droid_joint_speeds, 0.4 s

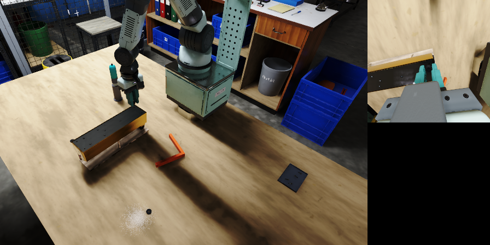R joints -9 31 -26 139 47 18 31, 303 -106 152, 0 0 -100, -100 -1 0, 18. Camera 754 585 790, -55 -48 -68, -69 72 4

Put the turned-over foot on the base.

[0.03, 0.01, 0.03, 0.00, 0.02, -0.02, -0.02, 0.85]
